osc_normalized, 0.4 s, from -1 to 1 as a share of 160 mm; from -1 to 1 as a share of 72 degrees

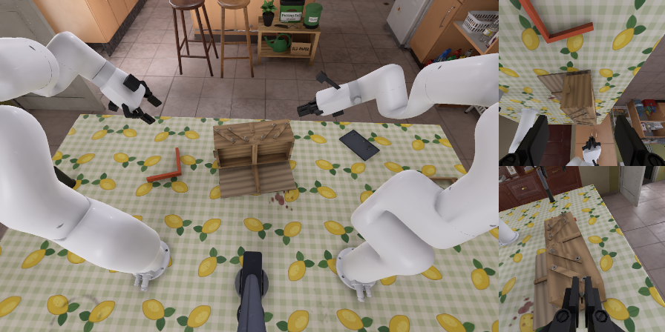R 534 -167 228, 0 88 -47, 97 -11 -22, 6. L 479 353 256, 0 -57 -82, 100 0 0, 75. Camera -89 3 796, 55 2 -83, 4 -100 0

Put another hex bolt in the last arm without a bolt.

[-0.065, 0.402, -0.087, 0.188, -0.145, 0.053, 0.99, 0.000, 0.000, 0.000, 0.000, 0.000, 0.000, -0.69]
